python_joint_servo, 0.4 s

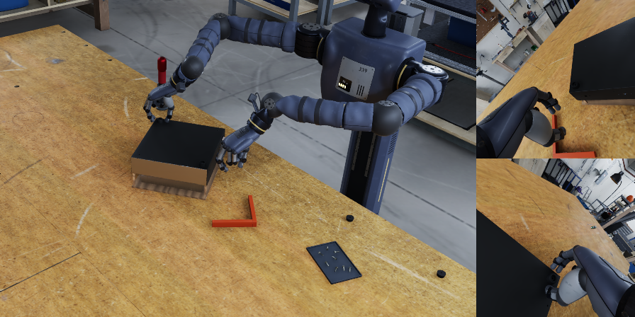R joints 87 69 -92 100 51 -83 89, 555 -462 130, 0 -1 -100, 58 -81 1, 33, tips 15 22 124, 24 70 125, 6 70 125, -10 41 66, -21 39 60. L joints 94 10 -98 82 65 -59 56, 604 -84 151, 1 0 -100, -90 43 -1, 34, tips 14 -23 125, 24 -71 125, 7 -71 125, -10 -40 66, -22 -39 59. Torso joints 618. Base. Camera 1741 876 1152, -64 -53 -55, -67 74 6
right.servo_j([1.519, 1.207, -1.609, 1.744, 0.886, -1.456, 1.557])
right.gripper.move(0.033)
right.move_thumb(0.015, 0.022, 0.124)
right.move_index(0.024, 0.070, 0.125)
right.move_middle(0.006, 0.070, 0.125)
right.move_ring(-0.010, 0.041, 0.066)
right.move_little(-0.021, 0.039, 0.060)
left.servo_j([1.644, 0.169, -1.712, 1.425, 1.129, -1.029, 0.976])
left.gripper.move(0.034)
left.move_thumb(0.014, -0.023, 0.125)
left.move_index(0.024, -0.071, 0.125)
left.move_middle(0.007, -0.071, 0.125)
left.move_ring(-0.010, -0.040, 0.066)
left.move_little(-0.022, -0.039, 0.059)
torso.move(0.618)
base.move(0.000, 0.000, 0.000)

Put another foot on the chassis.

right.servo_j([1.527, 1.207, -1.611, 1.744, 0.890, -1.461, 1.553])
right.gripper.move(0.031)
right.move_thumb(0.015, 0.024, 0.124)
right.move_index(0.024, 0.071, 0.125)
right.move_ring(-0.010, 0.041, 0.065)
right.move_little(-0.021, 0.039, 0.059)
left.servo_j([1.674, 0.365, -1.769, 1.710, 1.004, -1.197, 1.354])
left.gripper.move(0.036)
left.move_thumb(0.015, -0.021, 0.125)
left.move_index(0.024, -0.072, 0.125)
left.move_middle(0.007, -0.072, 0.125)
left.move_little(-0.021, -0.039, 0.059)
torso.move(0.614)
